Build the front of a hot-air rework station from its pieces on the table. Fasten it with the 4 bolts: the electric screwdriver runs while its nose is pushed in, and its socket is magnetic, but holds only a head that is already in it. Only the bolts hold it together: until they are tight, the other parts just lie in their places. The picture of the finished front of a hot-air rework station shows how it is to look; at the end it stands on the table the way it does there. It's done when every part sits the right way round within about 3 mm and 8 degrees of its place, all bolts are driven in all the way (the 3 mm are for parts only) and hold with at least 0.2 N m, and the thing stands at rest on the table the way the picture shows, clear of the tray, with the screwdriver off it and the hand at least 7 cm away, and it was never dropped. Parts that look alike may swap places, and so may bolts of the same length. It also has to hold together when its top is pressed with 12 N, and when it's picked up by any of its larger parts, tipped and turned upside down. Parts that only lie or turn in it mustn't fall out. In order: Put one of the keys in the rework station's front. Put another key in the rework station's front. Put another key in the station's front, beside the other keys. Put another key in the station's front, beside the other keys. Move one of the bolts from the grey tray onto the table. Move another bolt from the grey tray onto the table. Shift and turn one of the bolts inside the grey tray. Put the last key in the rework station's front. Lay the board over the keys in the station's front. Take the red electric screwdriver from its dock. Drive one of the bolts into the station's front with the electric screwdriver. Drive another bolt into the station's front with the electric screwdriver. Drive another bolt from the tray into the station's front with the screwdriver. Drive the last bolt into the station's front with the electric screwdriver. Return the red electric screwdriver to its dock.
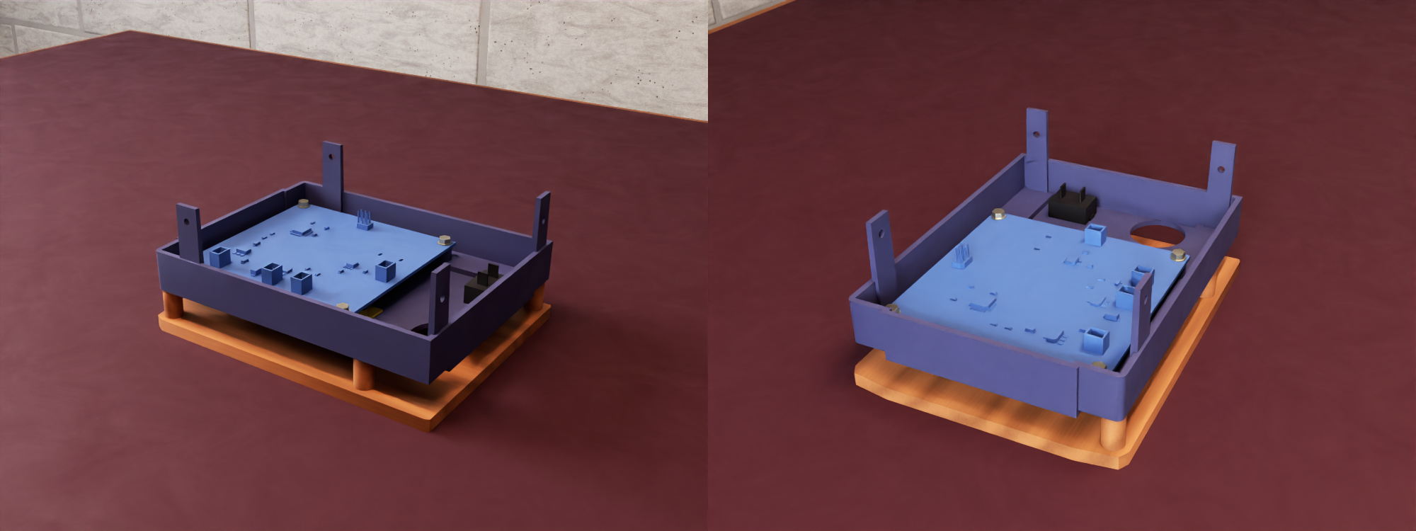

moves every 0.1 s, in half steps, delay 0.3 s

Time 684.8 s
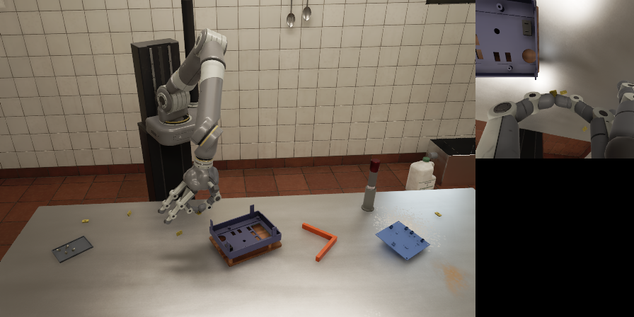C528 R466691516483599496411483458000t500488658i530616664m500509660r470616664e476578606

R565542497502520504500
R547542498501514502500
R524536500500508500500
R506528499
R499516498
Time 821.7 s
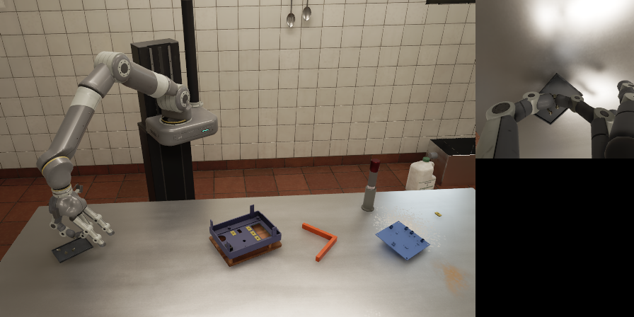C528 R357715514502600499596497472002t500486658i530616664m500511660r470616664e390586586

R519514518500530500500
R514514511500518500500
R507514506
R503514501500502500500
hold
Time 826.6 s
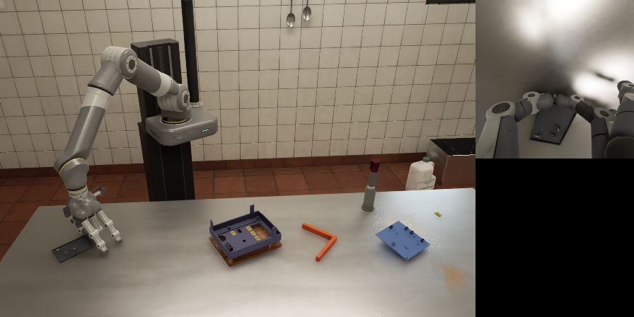C528 R363721520502600498586497448002t500486658i530616664m500511660r470616665e394584586

Rt500501500
hold
hold
hold
Rm500499500
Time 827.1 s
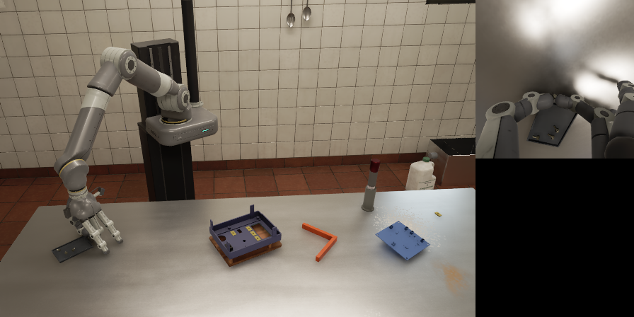C528 R363722520502600498586497450002t500486657i530616664m500511660r470616665e393585585

Rt500501500m500499500
Rt500498500m500501500
Rt500497500m500503500
Rt500496500m500504500
Rm500503500
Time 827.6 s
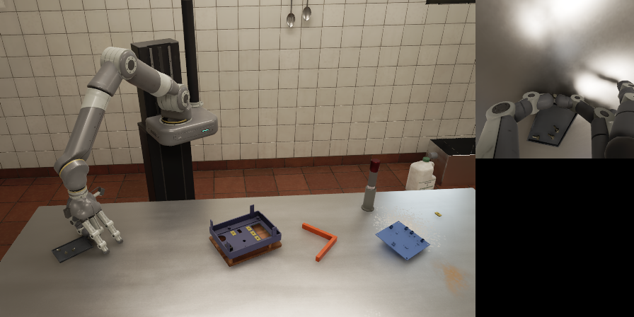C528 R363722520502600498586497450002t500486657i530616664m500511661r470616665e393585585

Rt500497501
Rt500497501
hold
R500498500t500497501
R500496500
R500492500t500498501
R500492500t500500501i500501499m500501500r500501499
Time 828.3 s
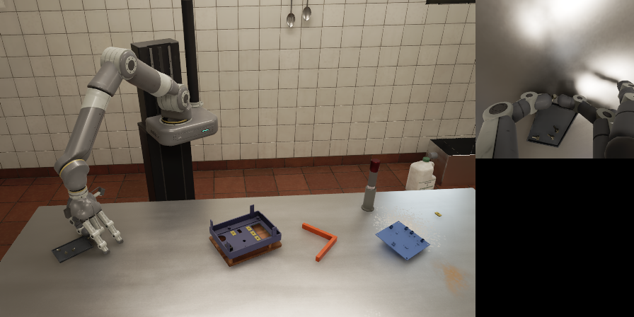C528 R363722520502600499586497450009t500483657i530616664m500515660r470616665e394585585

Rt500502500i500505497r500505496
Rt500502500i500507495r500507494
Ri500506495r500507494
hold
Ri500502498r500503498
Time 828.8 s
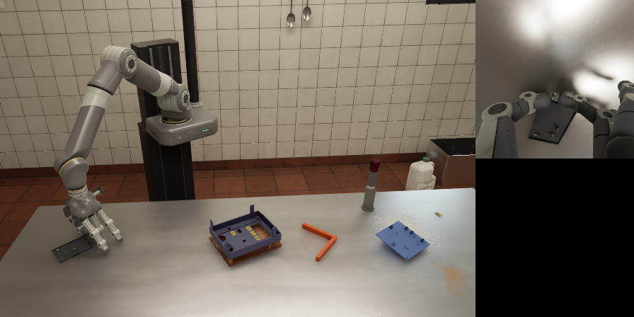C528 R363720520502600498586497450011t500482658i530620661m500515661r470618662e394584586

Ri500505496
hold
Ri500502498
hold
hold
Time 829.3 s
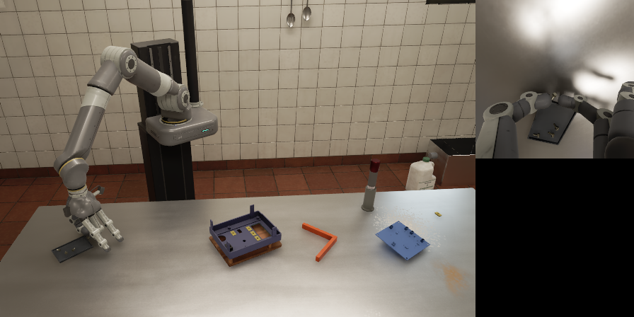C528 R363721520502600498586497450010t500482658i530624658m500516661r470625657e394584586

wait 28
R500498500
R499488498500504500500
R496476495500510500500
R489474490500524500500
R484478483500540500500
R477482480500550500500
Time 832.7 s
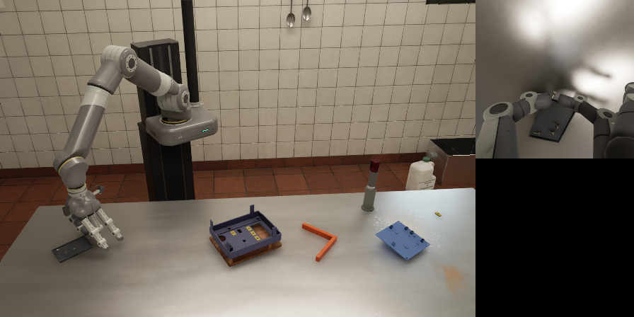C528 R363718519502600498584497447010t500482658i530624657m500516661r470625657e394583586

R474482477500554500500
R472486478500556500500
R473490475500558500500
R473494475500558500500
R474498477500556500500
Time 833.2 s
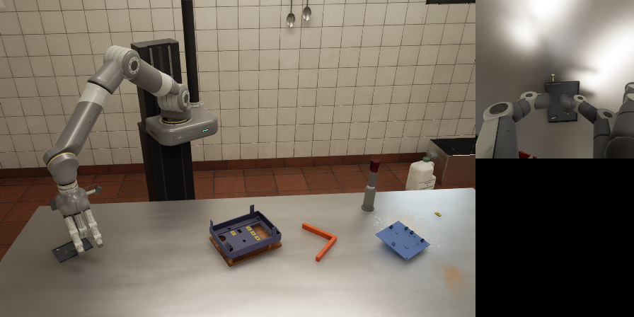C528 R356713514501600498550497414010t500482658i530624657m500516661r470625657e397585584

R474502477500556500500
R474506477501556502500
R476508476501554502500
R477510478498550501500
R478514481498544501500
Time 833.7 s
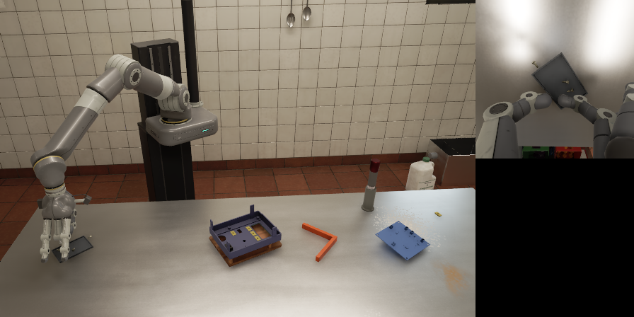C528 R349713507500600498496498400010t500482658i530624657m500516661r470625657e399593578

R483520486500536500500
R488520488500526500500
R492516493498516501500
R495508498498508501500
hold
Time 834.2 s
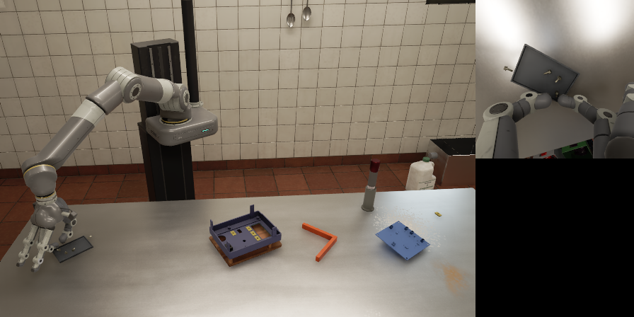C528 R343717502499600499458498409010t500482658i530624657m500516661r470625657e398602573

hold
hold
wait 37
R500506500500498500500
R500512500
R499512498500498500500
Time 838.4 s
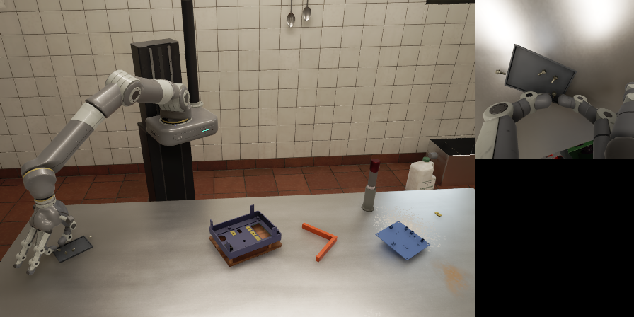C528 R343718502499600498455498411010t500482658i530624657m500516661r470625657e398603573

R499508498
R500506500
R501506502
R501504502
hold
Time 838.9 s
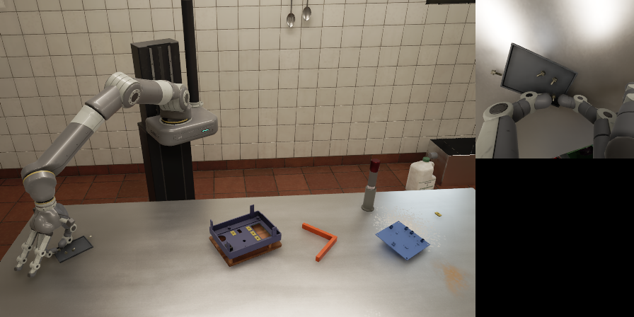C528 R343721502499600498456498410010t500482658i530624657m500516660r470625657e397605572

Rm500499500
Rt500505500m500495500
hold
R500502500m500496500
Rt500504500m500496501
Rt500500499i500499501m500499499r500499501
Ri500496504r500497503
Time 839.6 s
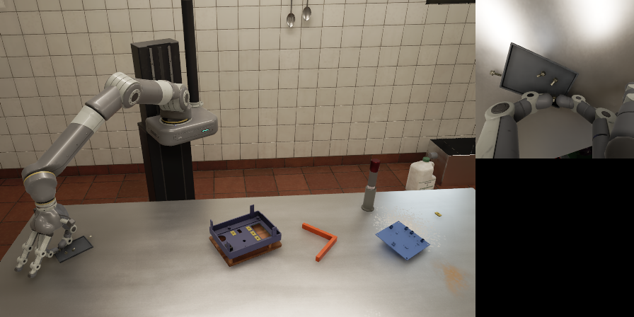C528 R343721502499600498456497410002t500486658i530624657m500511660r470625657e397605572

Ri500495504
Rr500497503
Ri500497502m500499500
Ri500497503r500498502
hold
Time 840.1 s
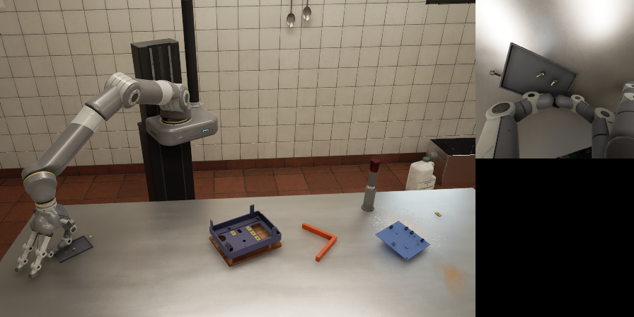C528 R343721502499600498456497410002t500486657i530620661m500511659r470622660e397605572

Ri500497502
Ri500502499
hold
hold
hold
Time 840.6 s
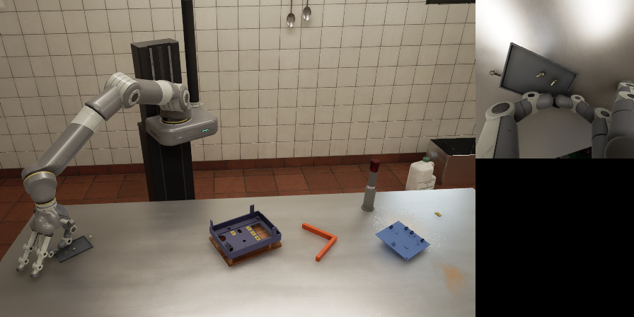C528 R343721502499600498456497410002t500486657i530615665m500511659r470619662e397605572

hold
R502498499
R502494499
R500488500
R498482501500496500500
R498482501500486500500
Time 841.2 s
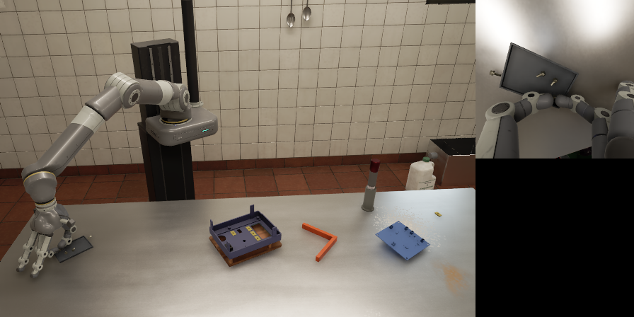C528 R343721502499600498456498410002t500486657i530618663m500511659r470619662e397605572

R500484500500474500500
R500486500500462500500
R499486498500452500500
R499488498500446500500
R499490498500444500500
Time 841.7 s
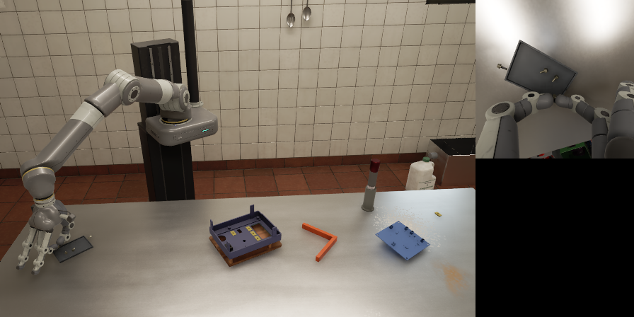C528 R343717502499600498470497405002t500486657i530618663m500511660r470619662e396602574

R500496500500444500500
R500500500500444500500
R500504500500446500500
R499508498500448500500
R499510498500452500500
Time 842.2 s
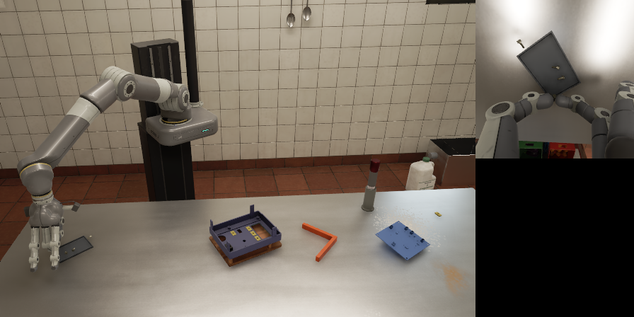C528 R342714501500600497523497403002t500486657i530618663m500511660r470620662e391600577

R498510501500460500500
R500510500500470500500m500498499
R500512500500480500500
R500514500500488500500
R500512500
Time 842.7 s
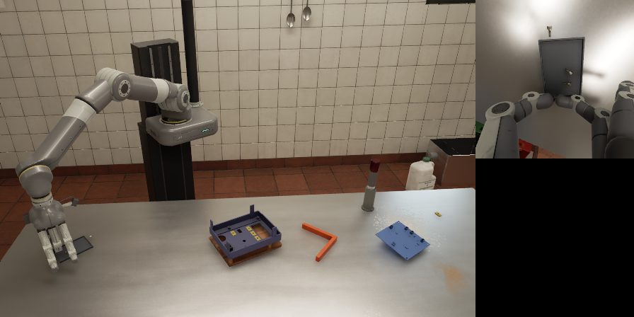C528 R342717501501600498564498423002t500486657i530618663m500511660r470620662e387602578

Rt500501500
R500500500
hold
hold
hold
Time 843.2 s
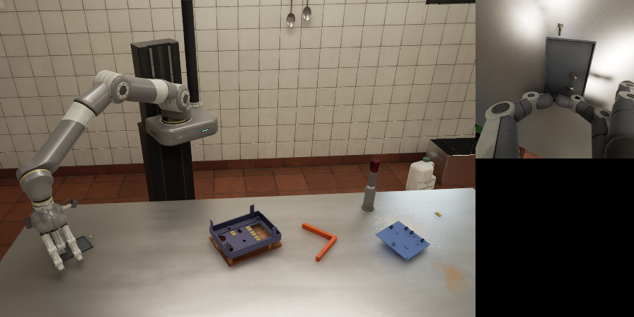C528 R342719501501600498569498428002t500485658i530618663m500511659r470620662e386603577

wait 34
R500502500
R502506499
R502508499
R502508499
hold
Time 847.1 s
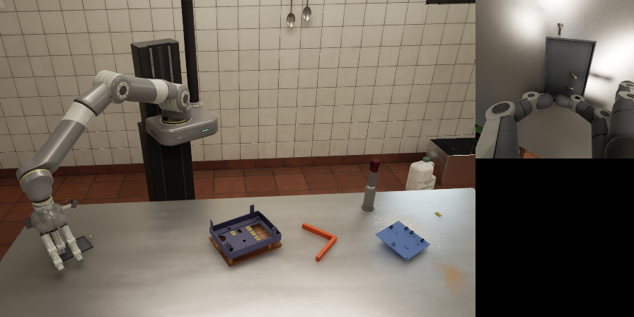C528 R342720501501600498569498428002t500485658i530618663m500511659r470620662e386604577

R501502502
hold
hold
hold
Ri500501499m500499499
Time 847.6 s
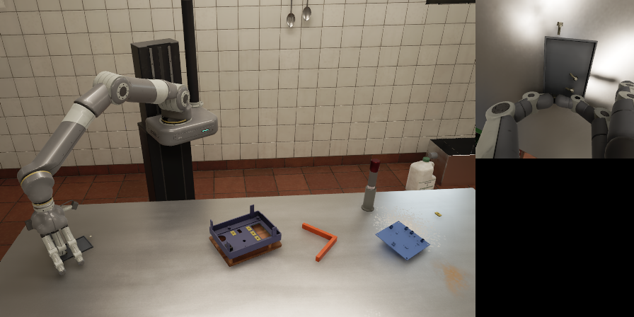C528 R342721501501600498569498428002t500486658i530618663m500511659r470620662e386604577

Rt500501500i500501500m500499500
Rt500499500m500501500
Rt500497500m500503500
Rt500496500
Ri500499501
hold
Rt500497501i500499501
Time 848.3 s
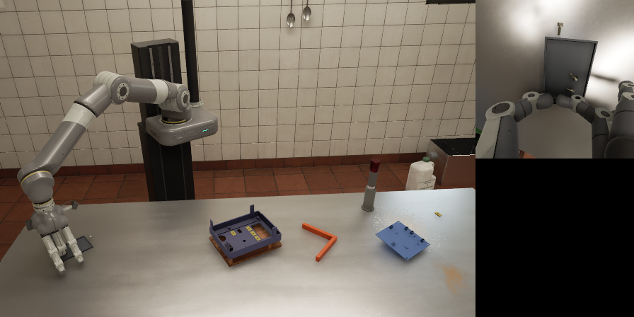C528 R343721501501600498569498428004t500485657i530618663m500513660r470620662e386604577

Ri500501500
R500498500t500497502
R499496498
R500494500
R500492500t500500501
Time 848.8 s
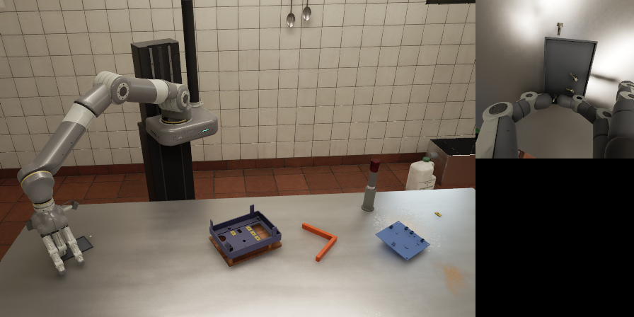C528 R343721501501600498569498428009t500482657i530618663m500514660r470620662e386604577

Rt500501500i500504497m500501500r500502498
Ri500506495r500504497
Ri500506495r500504496
Rr500503497
Ri500502498r500503497
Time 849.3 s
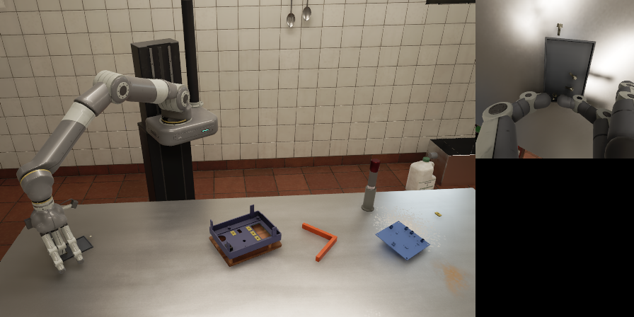C528 R342720501501600498569498428010t500481658i530620661m500515660r470621660e386604577

Rr500503497
Ri500502498
Ri500503497r500503497
Rr500503497
hold
Ri500504496r500503497
Rr500506495
hold
Rr500505496
Rr500503497
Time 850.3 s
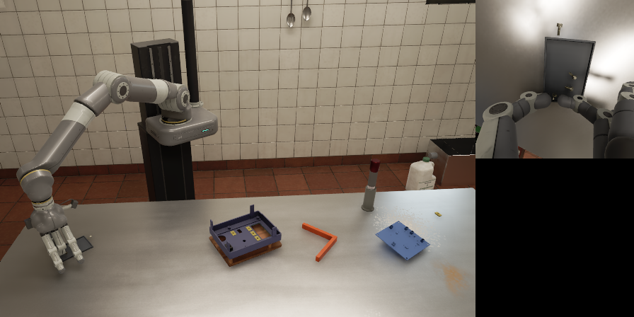C528 R342720501501600498569497428010t500482658i530622659m500515660r470619662e386604577

hold
hold
hold
hold
hold
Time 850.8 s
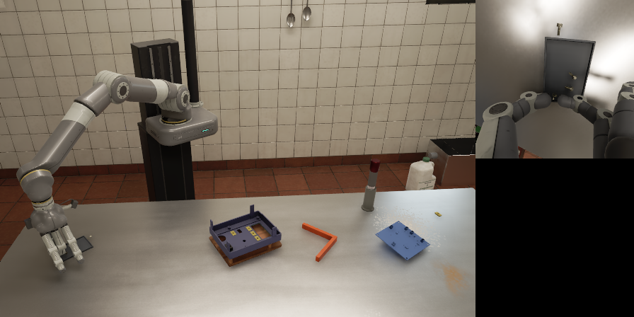C528 R342720501501600498569497428010t500482658i530622659m500515660r470625657e386604577

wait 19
R500498500
R504486500500496500500
R510474502499492498500
R519472502498480496500
R528476503498468496500e506476508
R533488500497460495500
R538500500497458495500
R529512502497464495500
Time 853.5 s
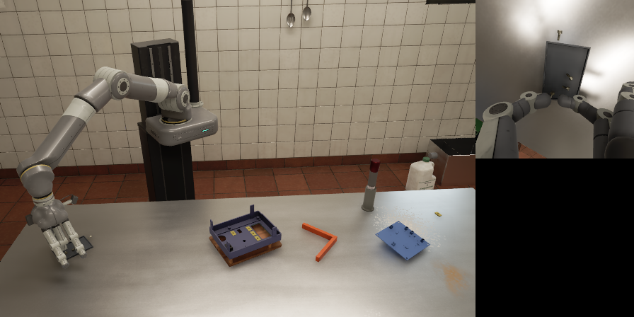C528 R345715501503600497577496437010t500482658i530622659m500515660r470625657e387598579

R525518502497470495500
R519518502498478496500
R513512500499486498500
R507506501
R503502501
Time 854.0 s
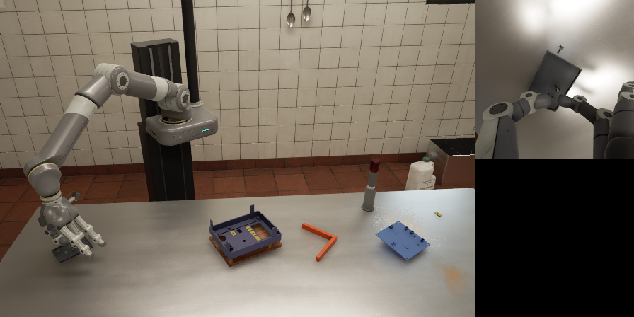C528 R354717501509600497594491467010t500482658i530622659m500515660r470625657e386598580

hold
hold
hold
hold
R500500500
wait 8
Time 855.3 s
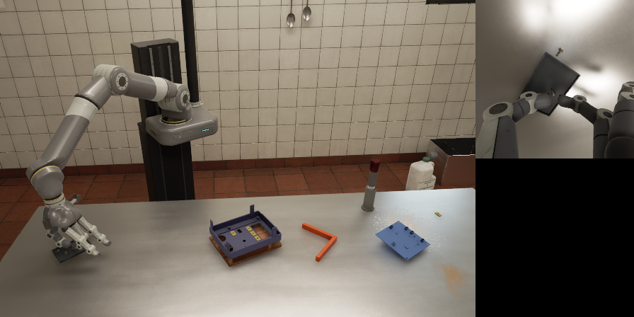C528 R355718502509600497595490470010t500482658i530622659m500515660r470625657e385598580

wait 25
R500504500500498500500
R501510502
R501514502500498500500
R501512502
R500508500
R500506500
R500504500
R500502500
